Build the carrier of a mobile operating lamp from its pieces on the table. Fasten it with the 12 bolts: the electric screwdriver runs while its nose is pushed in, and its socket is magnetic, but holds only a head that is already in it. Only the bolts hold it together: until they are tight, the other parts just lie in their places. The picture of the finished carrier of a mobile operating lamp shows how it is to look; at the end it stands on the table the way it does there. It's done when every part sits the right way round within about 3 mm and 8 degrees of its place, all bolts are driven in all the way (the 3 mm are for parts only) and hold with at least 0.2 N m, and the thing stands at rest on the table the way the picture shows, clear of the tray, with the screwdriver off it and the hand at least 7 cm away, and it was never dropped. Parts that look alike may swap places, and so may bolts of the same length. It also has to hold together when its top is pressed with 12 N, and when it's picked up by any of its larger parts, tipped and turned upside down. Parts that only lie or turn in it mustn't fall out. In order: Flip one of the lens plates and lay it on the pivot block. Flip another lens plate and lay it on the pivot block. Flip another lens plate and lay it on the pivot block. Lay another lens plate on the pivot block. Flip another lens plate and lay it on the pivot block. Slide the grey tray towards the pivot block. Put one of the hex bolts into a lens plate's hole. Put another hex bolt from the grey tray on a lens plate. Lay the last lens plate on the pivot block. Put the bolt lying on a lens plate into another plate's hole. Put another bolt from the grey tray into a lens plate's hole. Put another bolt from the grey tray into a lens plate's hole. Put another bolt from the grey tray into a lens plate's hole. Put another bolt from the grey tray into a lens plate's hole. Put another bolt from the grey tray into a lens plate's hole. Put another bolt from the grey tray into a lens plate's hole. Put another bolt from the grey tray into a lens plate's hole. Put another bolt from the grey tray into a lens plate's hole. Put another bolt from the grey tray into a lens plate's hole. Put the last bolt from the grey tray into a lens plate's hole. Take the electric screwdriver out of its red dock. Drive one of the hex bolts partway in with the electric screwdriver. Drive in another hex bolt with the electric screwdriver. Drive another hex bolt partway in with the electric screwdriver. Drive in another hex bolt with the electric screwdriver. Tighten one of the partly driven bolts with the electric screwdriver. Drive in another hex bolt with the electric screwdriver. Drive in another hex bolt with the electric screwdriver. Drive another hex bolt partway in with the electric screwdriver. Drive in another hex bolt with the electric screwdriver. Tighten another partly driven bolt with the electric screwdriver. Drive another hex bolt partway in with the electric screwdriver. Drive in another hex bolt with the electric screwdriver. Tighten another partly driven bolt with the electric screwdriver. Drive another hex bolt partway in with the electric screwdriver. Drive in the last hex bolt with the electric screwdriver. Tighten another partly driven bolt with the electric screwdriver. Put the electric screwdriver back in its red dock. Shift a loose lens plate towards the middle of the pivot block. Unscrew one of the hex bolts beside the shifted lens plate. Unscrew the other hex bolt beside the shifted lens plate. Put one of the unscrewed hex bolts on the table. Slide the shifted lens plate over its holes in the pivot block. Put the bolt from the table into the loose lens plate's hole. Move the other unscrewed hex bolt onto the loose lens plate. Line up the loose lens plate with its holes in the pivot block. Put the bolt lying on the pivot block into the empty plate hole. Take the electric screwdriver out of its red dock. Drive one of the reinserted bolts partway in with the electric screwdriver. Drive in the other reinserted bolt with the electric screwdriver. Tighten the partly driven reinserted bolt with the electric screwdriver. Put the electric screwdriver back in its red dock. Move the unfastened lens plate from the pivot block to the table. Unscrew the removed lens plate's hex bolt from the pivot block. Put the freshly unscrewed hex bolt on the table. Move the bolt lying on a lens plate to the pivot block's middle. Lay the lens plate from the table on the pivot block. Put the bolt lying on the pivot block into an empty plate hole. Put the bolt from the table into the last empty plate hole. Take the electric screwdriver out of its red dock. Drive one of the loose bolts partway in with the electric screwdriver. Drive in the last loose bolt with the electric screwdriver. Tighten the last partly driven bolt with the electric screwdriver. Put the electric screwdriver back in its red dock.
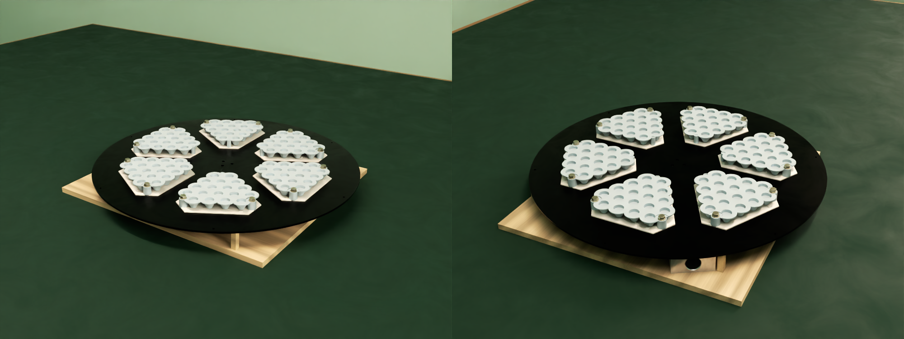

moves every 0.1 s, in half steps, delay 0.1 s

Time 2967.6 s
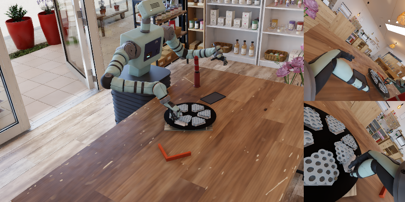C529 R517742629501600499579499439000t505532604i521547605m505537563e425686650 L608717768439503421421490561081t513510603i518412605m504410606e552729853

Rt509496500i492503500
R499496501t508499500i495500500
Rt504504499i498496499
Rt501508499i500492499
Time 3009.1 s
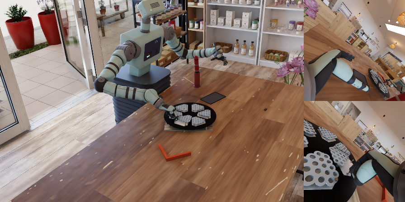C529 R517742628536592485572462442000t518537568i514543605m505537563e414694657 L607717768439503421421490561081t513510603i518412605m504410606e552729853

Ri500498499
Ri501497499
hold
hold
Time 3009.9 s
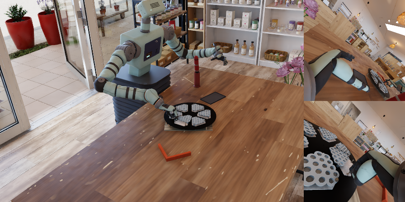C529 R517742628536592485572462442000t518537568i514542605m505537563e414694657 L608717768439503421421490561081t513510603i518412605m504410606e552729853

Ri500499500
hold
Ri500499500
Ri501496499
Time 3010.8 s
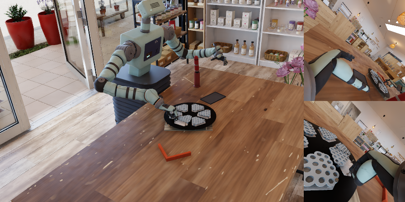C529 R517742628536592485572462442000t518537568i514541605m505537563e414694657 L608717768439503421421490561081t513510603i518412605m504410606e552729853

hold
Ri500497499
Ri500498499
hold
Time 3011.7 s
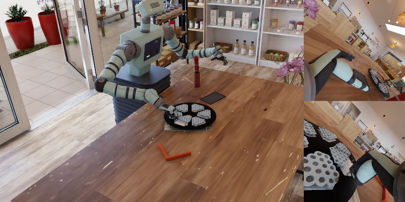C529 R517742628536592485572462442000t518537568i514542605m505537563e414694657 L608717768439503421421490561081t513510603i518412605m504410606e552729853

Ri501492497
hold
Ri501492497
Ri501494497
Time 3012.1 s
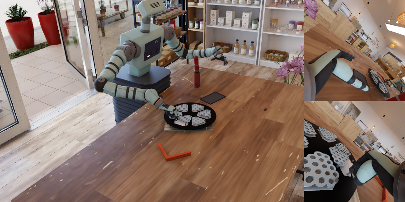C529 R518742628536592485572462442000t518537568i515540604m505537563e414694657 L608717768439503421421490561081t513510603i518412605m504410606e552729853

Ri501493497
Ri501493497
hold
Ri502492496
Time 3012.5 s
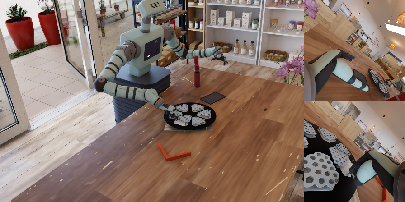C529 R518742628536592485572462442000t518537568i515539604m505537563e414694657 L608717768439503421421490561081t513510603i518412605m504410606e552729853

Ri502491496
Ri501491496
Ri500491495
Ri500490495
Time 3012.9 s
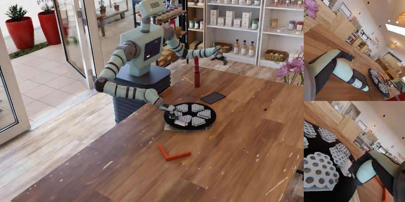C529 R518742628536592485572462442000t518537568i517536603m505537563e414694657 L608717768439503421421490561081t513510603i518412605m504410606e552729853

Ri501490495
Ri502493496
Ri502493496
hold
Ri502494497
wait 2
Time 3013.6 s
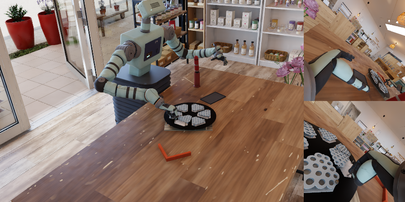C529 R518742628536592485572462442000t518537568i516534602m505537563e414694657 L608717768439503421421490561081t513510603i518412605m504410606e552729853

Ri501495497
hold
hold
hold
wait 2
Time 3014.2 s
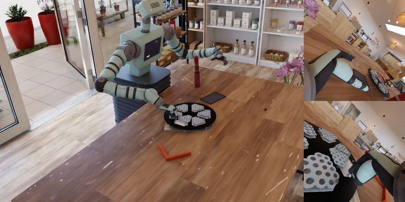C529 R518742628536592485572462442000t518537568i516534602m505537563e414694657 L608717768439503421421490561081t513510603i518412605m504410606e552729853

hold
hold
hold
hold
hold
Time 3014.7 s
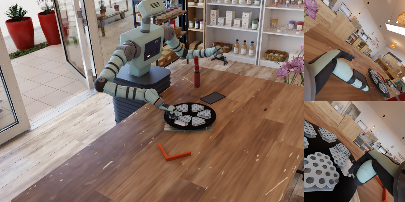C529 R518742628536592485572462442000t518537568i516534602m505537563e414694657 L608717768439503421421490561081t513510603i518412605m504410606e552729853

hold
Ri501494497
hold
hold
hold
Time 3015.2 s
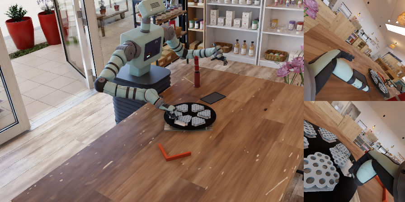C529 R518742628536592485572462442000t518537568i516534602m505537563e414694657 L608717768439503421421490561081t513510603i518412605m504410606e552729853

hold
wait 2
Ri501495497
hold
hold
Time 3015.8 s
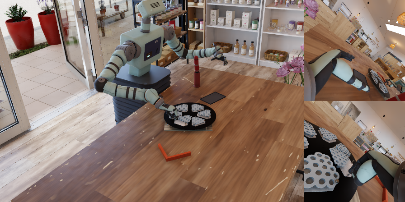C529 R518742628536592485572462442000t518537568i516534602m505537563e414694657 L608717768439503421421490561081t513510603i518412605m504410606e552729853

hold
hold
Ri501495498
hold
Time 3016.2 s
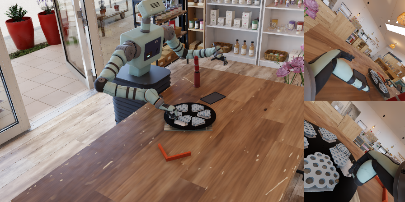C529 R518742628536592485572462442000t518537568i516534602m505537563e414694657 L608717768439503421421490561081t513510603i518412605m504410606e552729853

R496500501
R497500503
R497500503
R497498503
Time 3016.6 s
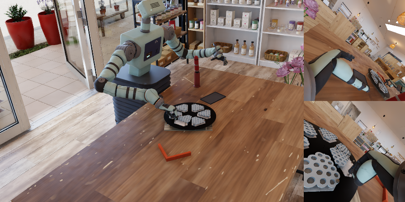C529 R518743629536592485572462442000t518537568i516533602m505537563e414695657 L608717768439503421421490561081t513510603i518412605m504410606e552729853

R496496504i500498498
R496496507i500499499
Ri500499499
R496498504i498507504
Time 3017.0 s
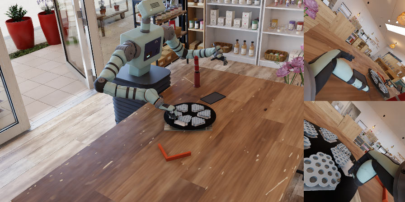C529 R517743629536592485572462442000t518537568i516531600m505537563e413695657 L607717768439503421421490561081t513510603i518412605m504410606e552729853

R496498504i498509504
R496498504i499507503
R494496503i499503501
R493496501
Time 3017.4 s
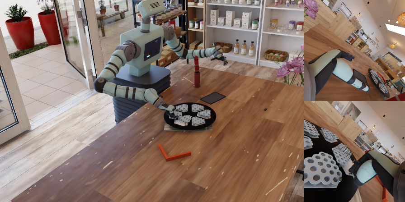C529 R517743630536592485572462442000t518537568i515537604m505537563e412695658 L608717768439503421421490561081t513510603i518412605m504410606e552729853

R493498501
R493498501i499502501
R493496499i499503501
R494496497
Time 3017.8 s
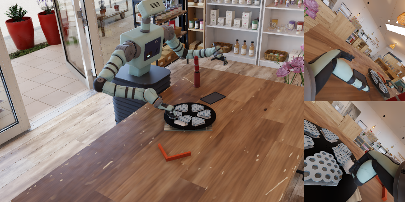C529 R516743630536592485572462442000t518537568i515538604m505537563e412694658 L608717768439503421421490561081t513510603i518412605m504410606e552729853

R494498497i499505501
R494498497i499505502
R496496496i499504501
R499498496
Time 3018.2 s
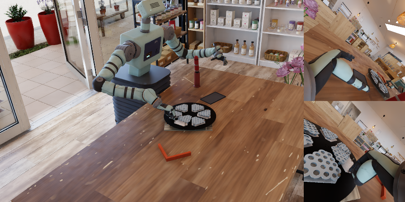C529 R514742630536592485572462442000t518537568i515538604m505537563e411693658 L607717768439503421421490561081t513510603i518412605m504410606e552729853

R499498496
R499498496i499505502
R500498494
R500498494
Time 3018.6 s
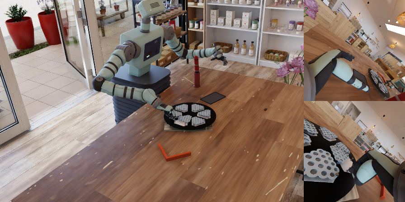C529 R514742629536592485572462442000t518537568i515537603m505537563e411693658 L607717768439503421421490561081t513510603i518412605m504410606e552729853

R501500493i499506502
R503500494i499507502
R504498499i499505501
R504496501i499506502
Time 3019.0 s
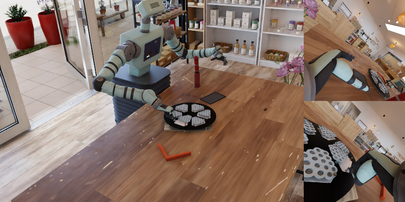C529 R515743627536592485572462442000t518537568i514542605m505537563e412693657 L608717768439503421421490561081t513510603i518412605m504410606e552729853

R504496501i500501501
R503496500i500499500
R503496500i501495499
R504496501i501495499
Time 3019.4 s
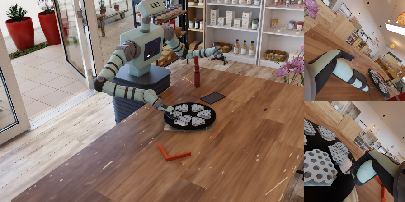C529 R516743627536592485572462442000t518537568i514544606m505537563e413693657 L607717768439503421421490561081t513510603i518412605m504410606e552729853

R504496501
R503496503
R503496503
R503496503
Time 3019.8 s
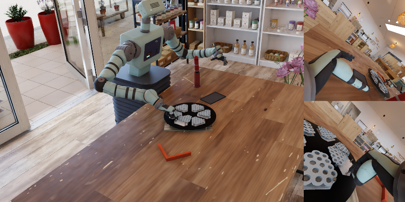C529 R517742627536592485572462442000t518537568i515540605m505537563e414694657 L608717768439503421421490561081t513510603i518412605m504410606e552729853

R503498503
R504498501
R504498499
R503498500
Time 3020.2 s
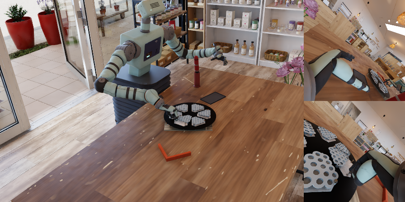C529 R518743627536592485572462442000t518537568i515540605m505537563e415695657 L607717768439503421421490561081t513510603i518412605m504410606e552729853

R501496501
hold
hold
hold
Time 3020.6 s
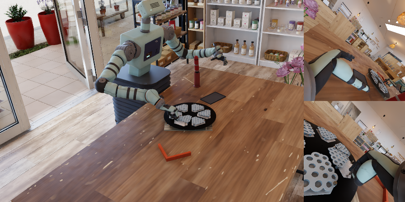C529 R519743627536592485572462442000t518537568i515540605m505537563e415695657 L607717768439503421421490561081t513510603i518412605m504410606e552729853

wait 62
R499494501
R497488503
R497482503
R499480501503500506500
R499480501506500514500
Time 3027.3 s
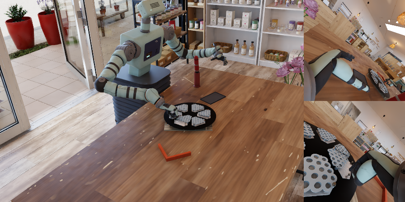C529 R518740627535592485573463442000t518537568i515540605m505537563e415692655 L607717768439503421421490561081t513510603i518412605m504410606e552729853

R499482504508500520500
R496484507511500526500
R493486507512500530500
R493488507514500528500
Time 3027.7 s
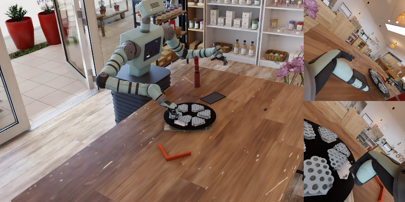C529 R518737628519598492577480440000t518537568i515540605m505537563e420682651 L608717768439503421421490561081t513510603i518412605m504410606e552729853

R494488506512500524500
R496488504508500517500
R499492504504500510500
hold
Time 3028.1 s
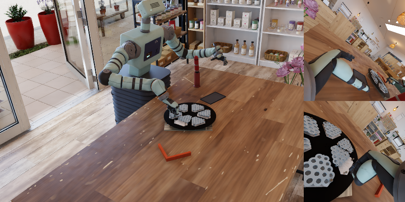C529 R516736629503600499579497439000t518537568i515540605m505537563e424679649 L608717768439503421421490561081t513510603i518412605m504410606e552729853

R499496501
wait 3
Ri500501500
Rt499500509i498510502
Rt498490528i498527504
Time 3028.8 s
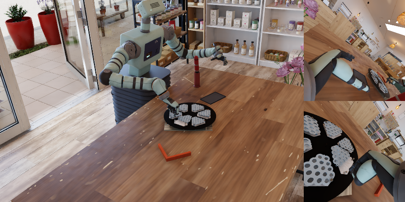C529 R516736629502600499579498439000t518537569i515542605m505537563e424679649 L607717768439503421421490561081t513510603i518412605m504410606e552729853

Rt496467536i498541501
Rt496457527i499539497
Rt497462511
Rt499477500
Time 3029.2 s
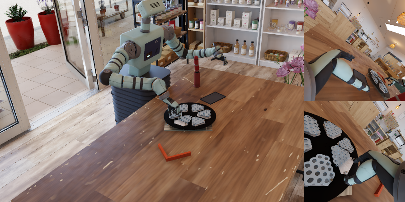C529 R516736629502600499579498439049t513499605i512585605m505537563e424679649 L607717768439503421421490561081t513510603i518412605m504410606e552729853

hold
hold
hold
Ri501500500
Rt499510501i500495501
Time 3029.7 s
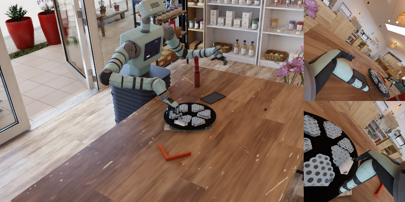C529 R516736629502600499579498439060t513490603i512589604m505537563e424679649 L607717768439503421421490561081t513510603i518412605m504410606e552729853

R499498501t499515501i500489501
R499500501t500515501i500486501
R497500500t500512500i500487500
R497500500t500512500i500487500
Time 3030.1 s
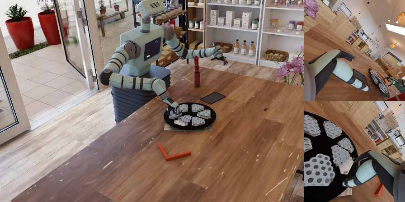C529 R516736629502600499579498439037t513505605i513574605m505537563e424680649 L607717768439503421421490561081t513510603i518412605m504410606e552729853

R499500501t500513500i500487500
R499500501t500512500i500488500
R499500501t500509500i500488500
R499502501t500509500i500489500
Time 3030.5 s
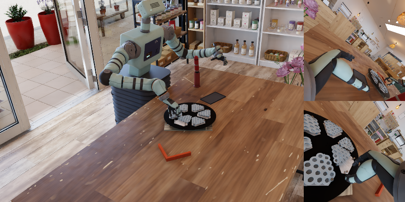C529 R516737629502600499579498439016t513519605i513560605m505537563e424680649 L607717768439503421421490561081t513510603i518412605m504410606e552729853

R497502500t500503500i500495500
R497500500t500504500i500496500
R499500501t500500499
R499500501t501509497i502490497m500500498
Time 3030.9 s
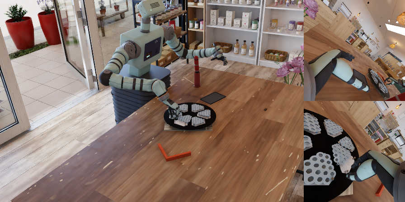C529 R516738629502600499579498439008t513524605i513553605m505537563e424681649 L607717768439503421421490561081t513510603i518412605m504410606e552729853

R499502501t502520493i504480492m500500497
R499502501t503525490i505476488
R497502500t502518492i503483491m500500497
R499500501t502513495i501489495m500500497
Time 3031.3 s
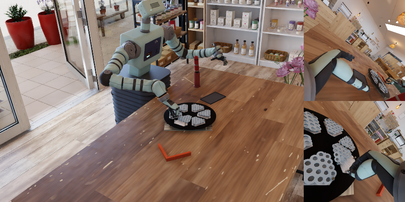C529 R516739629502600499579498439000t512535601i515541601m505537560e424681650 L607717768439503421421490561081t513510603i518412605m504410606e552729853

Rt500492503i498511504m500500502
R501498501m500500502
hold
Rm500500502
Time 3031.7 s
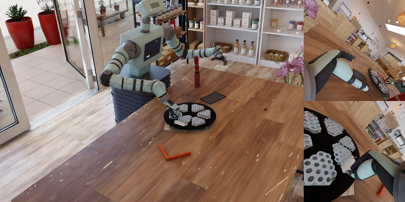C529 R516739629502600499579498439003t512528604i513551605m505537561e424682650 L607717768439503421421490561081t513510603i518412605m504410606e552729853

hold
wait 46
R499498501
R497500503
R499502501
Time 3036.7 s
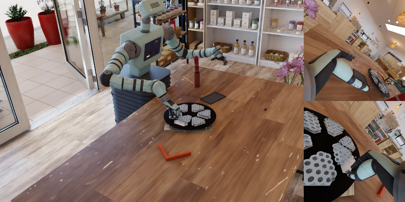C529 R516739629502600499579498439005t513527604i513552605m505537562e424682650 L607717768439503421421490561081t513510603i518412605m504410606e552729853

R500504500
R499506501
R499508501
R500506503
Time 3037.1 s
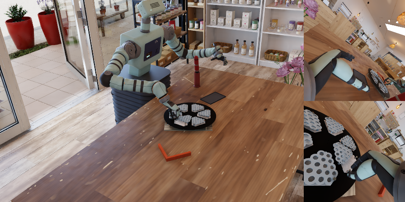C529 R516741629502600499579498439005t513527604i513552605m505537562e425683650 L608717768439503421421490561081t513510603i518412605m504410606e552729853

R500504503
hold
hold
hold
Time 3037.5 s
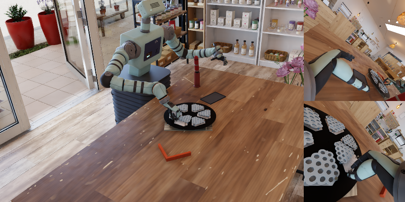C529 R517742629502600499579498439005t513527604i513552605m505537562e425684650 L607717768439503421421490561081t513510603i518412605m504410606e552729853

hold
hold
hold
hold
hold
hold
hold
hold
hold
hold
hold
hold
hold
hold
R500496500
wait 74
R500498500
hold
R499496501
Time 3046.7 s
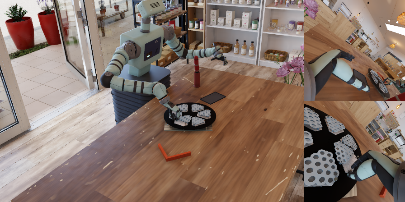C529 R517742629502600499579498439005t513527604i513552605m505537562e425684650 L607717768439503421421490561081t513510603i518412605m504410606e552729853

hold
R497496500
hold
hold
hold
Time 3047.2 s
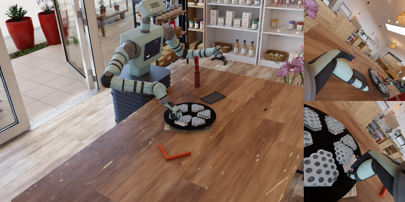C529 R517742629502600499579498439005t513527604i513552605m505537562e425684650 L607717768439503421421490561081t513510603i518412605m504410606e552729853

hold
Rt500504500i500496500
Ri500495500
Rt500505500
Rt500504500i501494500
Rt500504500i501495500
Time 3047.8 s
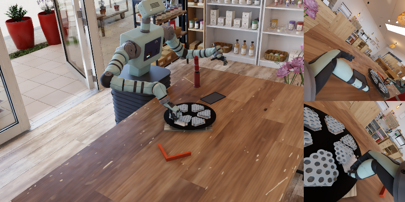C529 R517742629502600499579498439000t513531604i513548606m505537562e425684650 L607717768439503421421490561081t513510603i518412605m504410606e552729853

Rt500502499i500497498
Rt501506498i501493497m500500498
Rt501510496i502490495m500500497
R499498501
